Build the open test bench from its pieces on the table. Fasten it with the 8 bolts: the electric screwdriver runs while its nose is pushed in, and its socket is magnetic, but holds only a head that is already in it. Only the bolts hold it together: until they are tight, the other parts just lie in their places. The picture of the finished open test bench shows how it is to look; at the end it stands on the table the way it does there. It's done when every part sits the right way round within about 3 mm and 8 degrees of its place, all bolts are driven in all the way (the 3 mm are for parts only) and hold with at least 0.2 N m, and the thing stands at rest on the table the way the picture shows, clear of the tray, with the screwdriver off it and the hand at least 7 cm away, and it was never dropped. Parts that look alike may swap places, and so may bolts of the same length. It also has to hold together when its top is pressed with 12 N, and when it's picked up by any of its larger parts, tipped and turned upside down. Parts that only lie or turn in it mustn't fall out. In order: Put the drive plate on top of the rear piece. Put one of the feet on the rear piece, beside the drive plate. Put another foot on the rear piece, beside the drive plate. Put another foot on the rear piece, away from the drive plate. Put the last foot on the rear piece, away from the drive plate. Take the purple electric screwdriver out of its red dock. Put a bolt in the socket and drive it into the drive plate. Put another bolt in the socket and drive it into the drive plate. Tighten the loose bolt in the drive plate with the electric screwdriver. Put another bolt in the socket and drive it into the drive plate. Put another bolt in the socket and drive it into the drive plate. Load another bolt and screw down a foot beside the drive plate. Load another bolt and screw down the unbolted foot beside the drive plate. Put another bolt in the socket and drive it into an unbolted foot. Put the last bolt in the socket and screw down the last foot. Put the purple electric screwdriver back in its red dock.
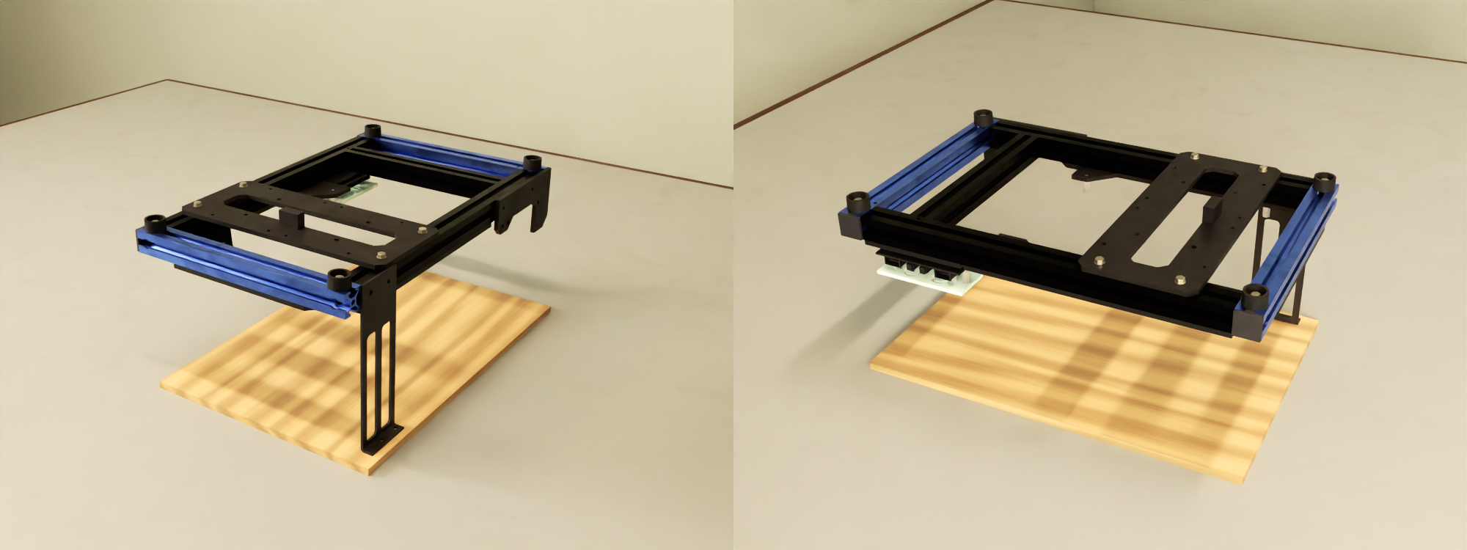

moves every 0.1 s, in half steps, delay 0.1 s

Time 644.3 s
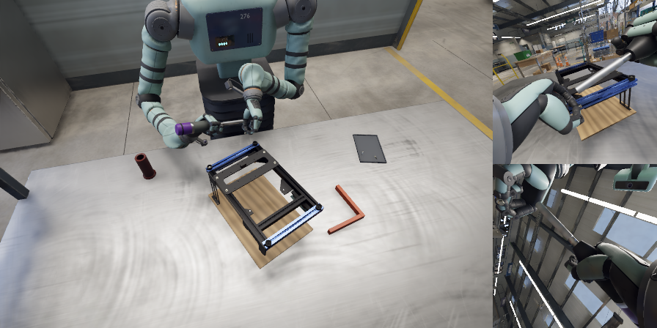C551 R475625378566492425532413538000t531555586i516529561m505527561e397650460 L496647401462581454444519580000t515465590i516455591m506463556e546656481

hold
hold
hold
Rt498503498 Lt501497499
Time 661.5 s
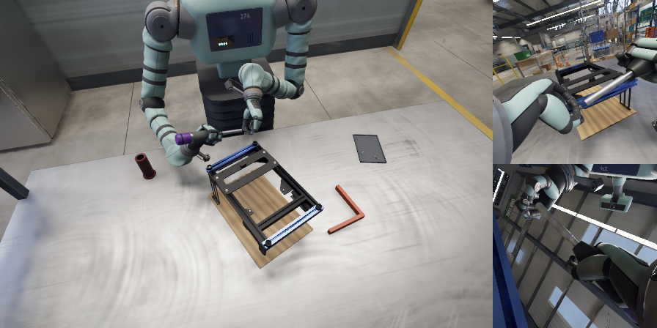C551 R475631376568470434519419556000t531555586i516529561m505527561e403651453 L496647401462581454444519580000t515465590i516455592m506463556e546656481

hold
hold
hold
Lt501497498
hold
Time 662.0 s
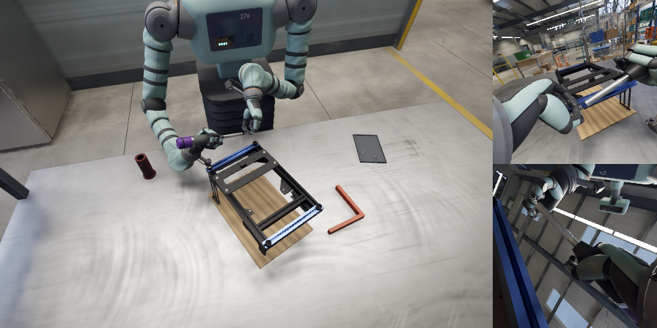C551 R475632375569468435518420558000t531555586i516529561m505527561e405651451 L496647401462581454444519580000t515465590i516455592m506463556e546656481

Rt498503498
hold
hold
hold
hold
Rt498504498
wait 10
R505498503
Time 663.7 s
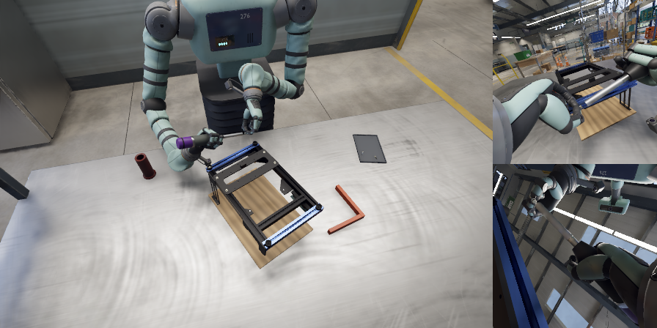C551 R475632375569468435518420558000t531555586i516529561m505527561e405651451 L496647401462581454444519580000t515465590i516455592m506463556e546656481

R510498506
R510498506
R508498506
R507498505
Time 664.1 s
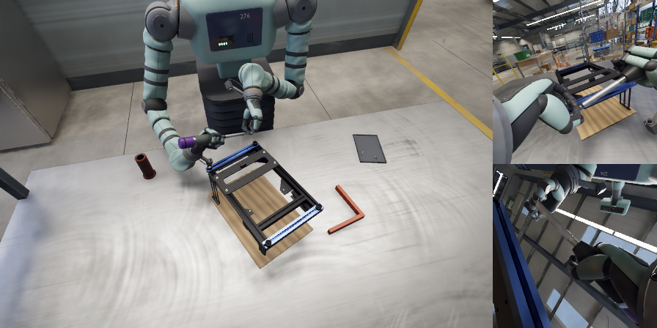C551 R476632375569468435518420558000t531555586i516529561m505527561e405651451 L496647401462581454444519580000t515465590i516455592m506463556e546656481

hold
R505496503
hold
R503496503
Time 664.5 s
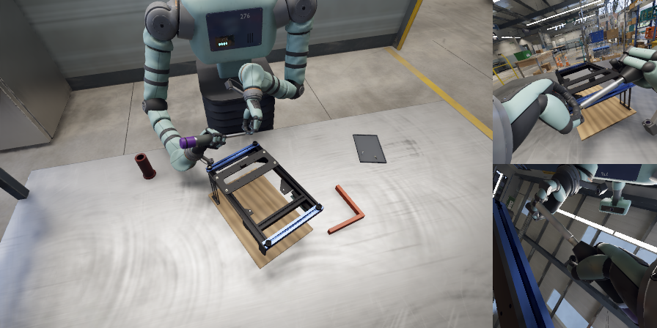C551 R477633375569468435518420558000t531555586i516529561m505527561e406651451 L496647401462581454444519580000t515465590i516455592m506463556e546656481

hold
R503494505493498497500
R501492506486496493500
R503492505484494491500
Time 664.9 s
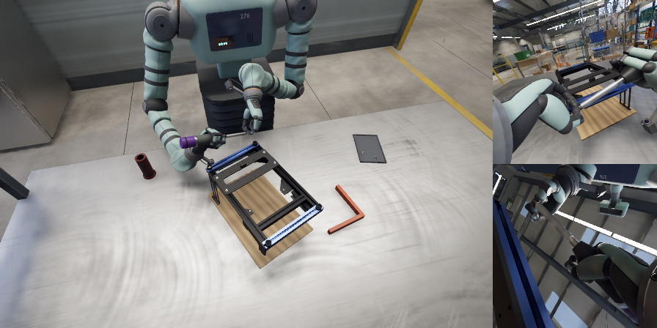C551 R477632376569465437516422561000t531555586i516529561m505527561e406651450 L496647401462581454444519580000t515465590i516455592m506463556e546656481

R503490505482494492500
R503494503496500499500
R502500498517506511500
R500504498526508517500
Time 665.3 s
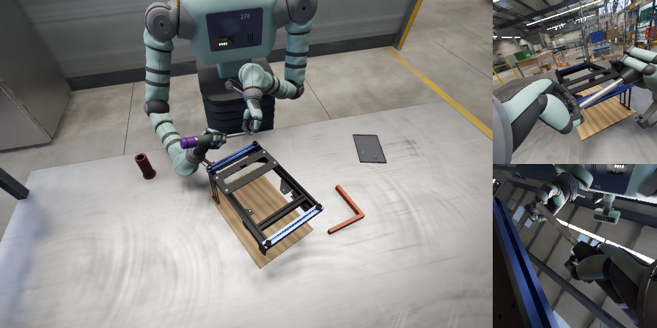C551 R478631376569457441511426567000t531555585i516529561m505527561e409651447 L496647401462581454444519580000t515465590i516455592m506463556e546656481

R500504498526510517500t497503498
R500504498524510515500
R500504500521508514500
Rm500512486
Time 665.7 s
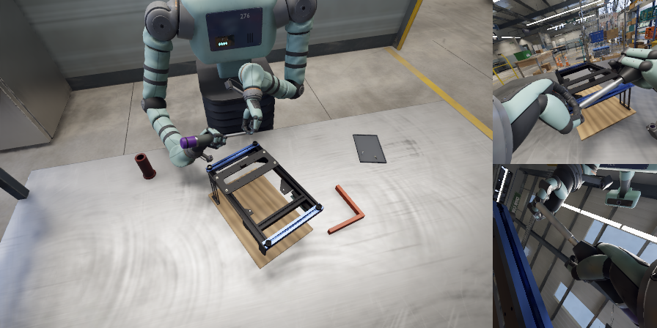C551 R477634375568479430524416549000t530555585i516529561m505527561e404651454 L496647401462581454444519580000t516465590i516455592m506463556e546656481

R501496504498500500500
R503492503487496495500
R503490503482494492500
R503490505481494490500t498503498
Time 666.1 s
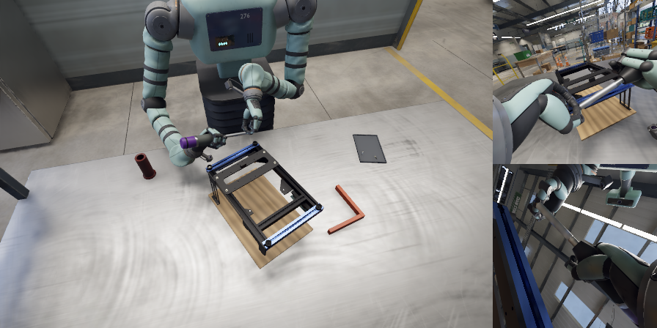C551 R477634375568478430524417550000t530555585i516529561m505527561e404651454 L496647401462581454444519580000t516465590i516455592m506463556e546656481

R503490505479492488500
R504488507477492489500
R501488506479494490500
R500492502491498498500
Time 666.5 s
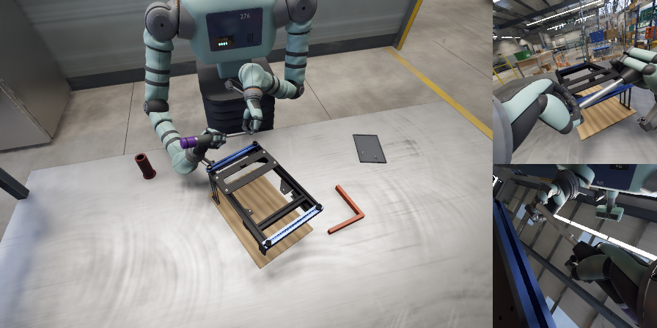C551 R477632376569459440512425565000t530555585i516529561m505527561e408651449 L496647401462581454444519580000t515465590i516455592m506463556e546656481

R498496498505502505500t498503499
R495498495514504509500
R492498494517506511500 Lt500497498
R491496496512506510500
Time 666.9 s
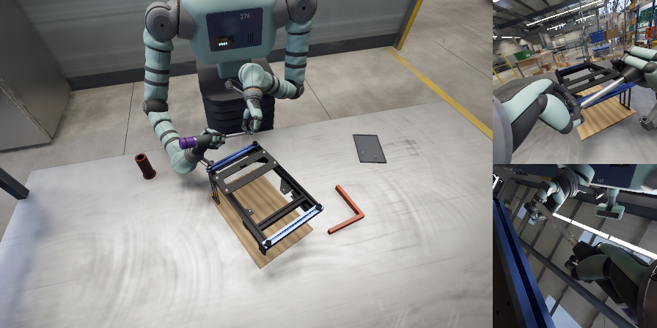C551 R477632375569464437515423561000t531555585i516529561m505527561e407651449 L496647401462581454444519580000t516465590i516454592m506463556e546656481

R491494498505502505500
R492488502 Lt499499500
R492480510
R504500501
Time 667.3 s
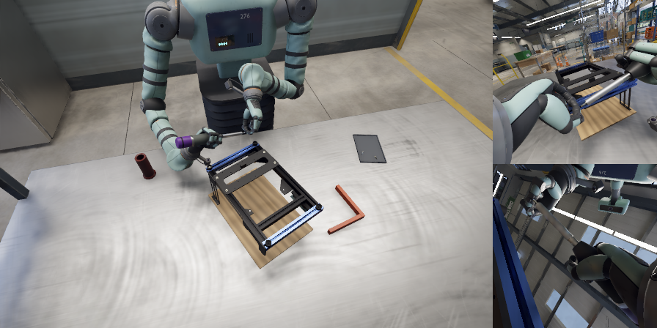C551 R474631375569468435518421558000t531555585i516529561m505527561e404651451 L496647401462581454444519580000t515464590i516455591m506463556e546656481

Li500502499
hold
hold
Lt500498499
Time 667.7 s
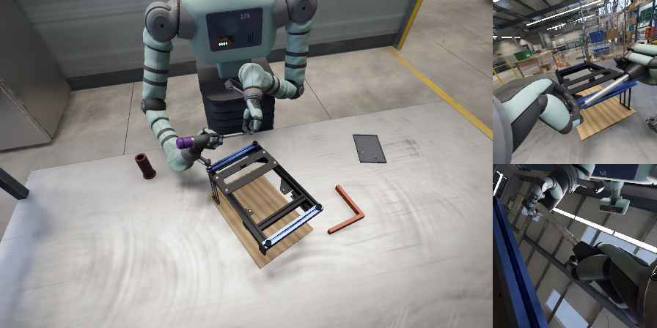C551 R475632374569468435518421558000t531555585i516529561m505527561e405651450 L496647401462581454444519580000t515465590i516455591m506463556e546656481

R501494504
R495478515i502509486
R490460529
R491460531500500502500
R495474522
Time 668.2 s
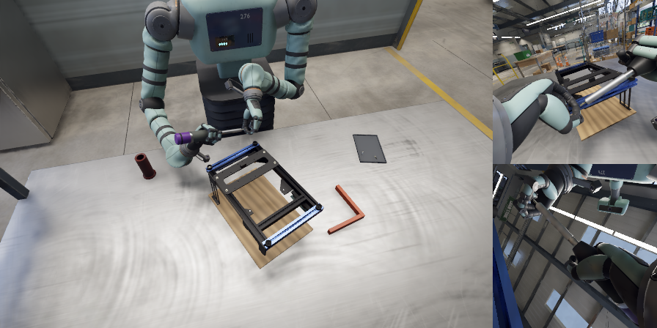C551 R474628377569468435518421558000t531555585i516529561m505527561e402651453 L496647401462581454444519580000t515465590i516455591m506463556e546656481

R499486513
Rm499512486
hold
hold
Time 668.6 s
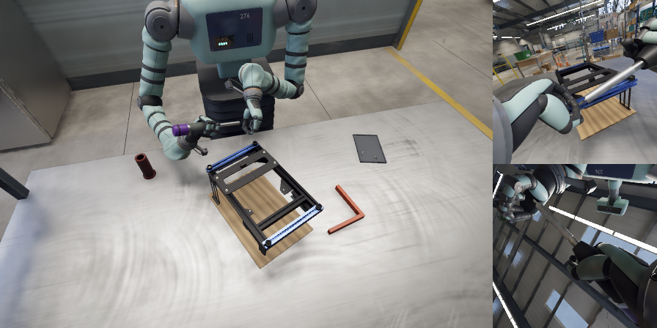C551 R473625380569469435519420558000t531555585i516529561m505527561e400650456 L496647401462581454444519580000t515465590i516455591m506463556e546656481

hold
Rm500512486
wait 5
Ri502509485
hold
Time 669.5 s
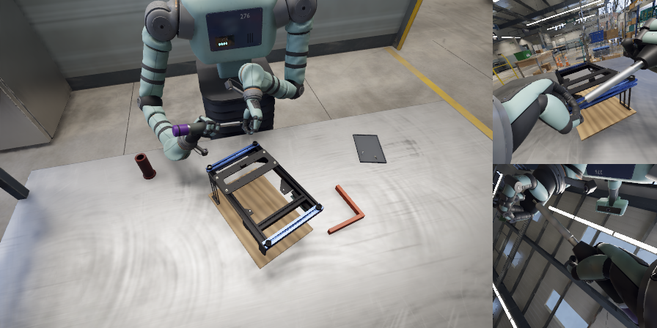C551 R473625380569468435518421558000t531555585i516529561m504527561e400650456 L496647401462581454444519580000t515465590i516455591m506463556e546656481

hold
hold
Rm501512486
hold
Rt499504498
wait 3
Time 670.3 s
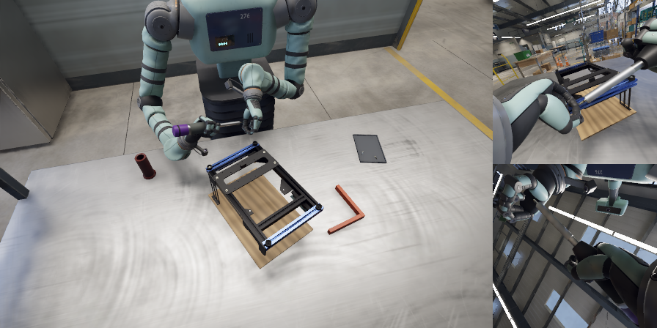C551 R473625380569468435518421558000t531555585i516529561m505527561e400650456 L496647401462581454444519580000t515465590i516455591m506463556e546656481

Rt498503498m499512486
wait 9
Rt497503499
hold
hold
hold
hold
hold
hold
hold
Rm500512485
hold
hold
hold
hold
hold
hold
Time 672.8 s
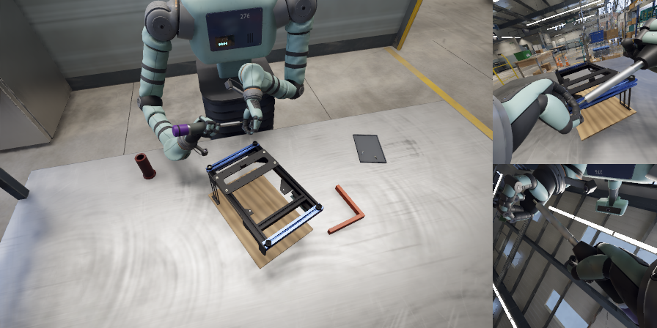C551 R473625380569468435518421558000t531555586i516529561m505527561e400650456 L496647401462581454444519580000t515465590i516455591m506463556e546656481

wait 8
Rt498503498m501512486
hold
hold
hold
Rm500512485
hold
Rm499512485
Ri501509485
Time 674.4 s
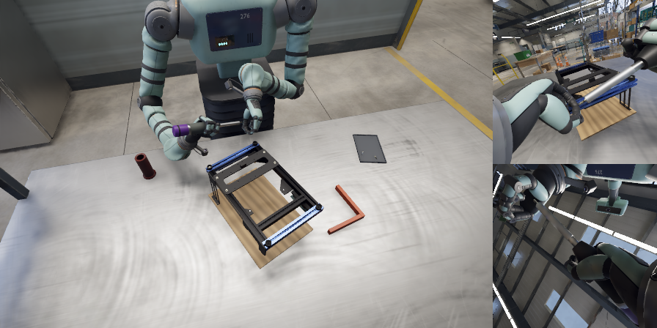C551 R473625380569468435518421558000t531555585i516529561m505527561e400650456 L496647401462581454444519580000t515465590i516455591m506463556e546656481

hold
hold
hold
hold
hold
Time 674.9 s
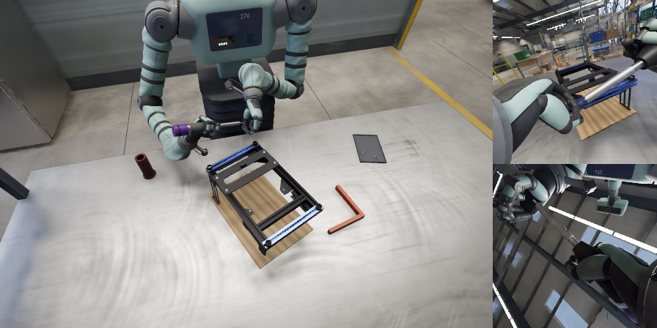C551 R473625380569468435518421558000t531555585i516529561m504527561e400650456 L496647401462581454444519580000t515465590i516455591m506463556e546656481

hold
hold
Ri502509485
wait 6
Rt497503499
hold
hold
hold
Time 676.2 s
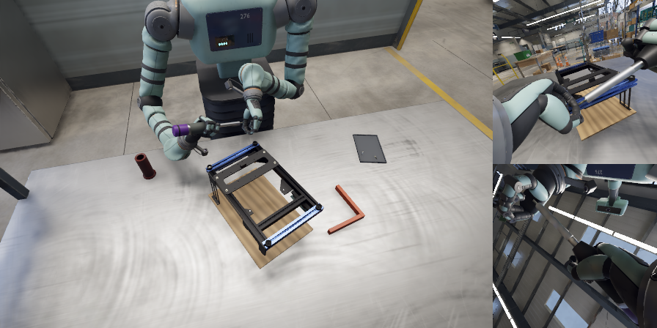C551 R473625380569468435518421558000t530555586i516529561m504527561e400650456 L496647401462581454444519580000t515465590i516455591m506463556e546656481

Rt498503498
hold
hold
hold
Ri502509484
hold
Rm501512486
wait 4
Rm500512486
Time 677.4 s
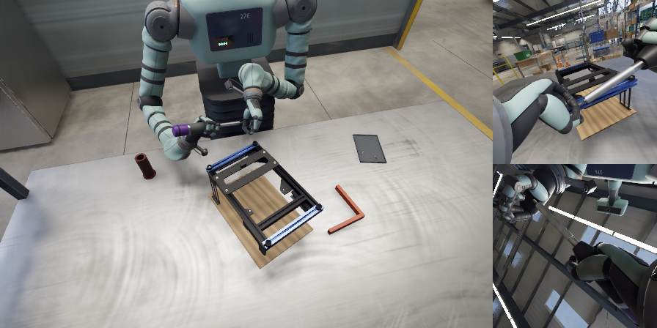C551 R473625380569468435518421558000t530555585i516529561m505527561e400650456 L496647401462581454444519580000t515465590i516455591m506463556e546656481

hold
Rm499512486
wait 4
Ri503509485
R500494500 L511500504500498500500t500500499i500501499m500500501
R496494499 L526504505502494500500t500504500i500497500m500501503
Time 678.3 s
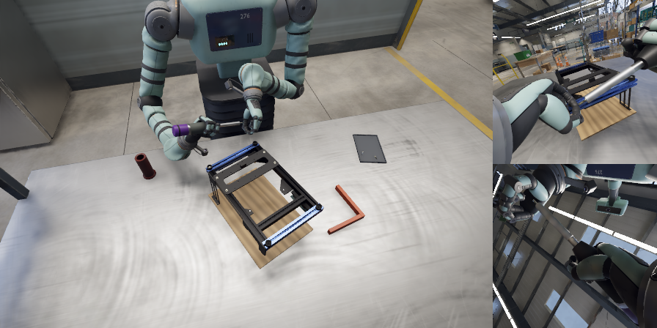C551 R473625380569468435518421558000t530555585i516529561m504527561e400650456 L496647401462581454444519580000t515465590i516455591m506463556e546656481

R498490498499500504500t499503498i502509485 L548510506505486497500t500508501i499493501m499501504
R500484500497498507500 L569518507507480496500t500508501i499493501m499499503e516504525
R506478501494498510500 L584522508507478496500i499495500m500500502
R515472501489496515500 L592524510509476494500m500500502
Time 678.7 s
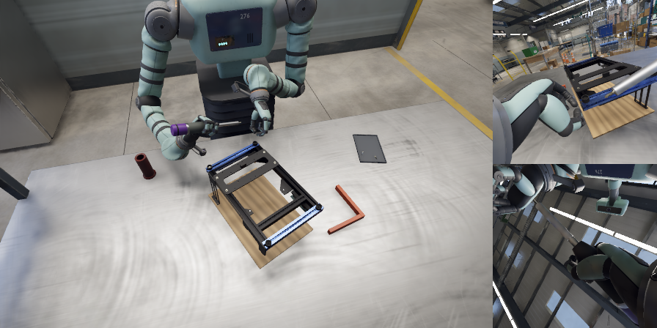C551 R472623379570469436519422559000t531555585i517529561m504527561e399649454 L506650402468583454437517576002t515471590i515450592m505463560e549657485

R523466503484494520500 L594524510511474495500e524502525
R530462506481494525500 L592524510511474495500e547496508
R539462508477492528500t498504498 L592524510511474495500m500500501e549494508
R543462509476490530500 L594524508509474496500
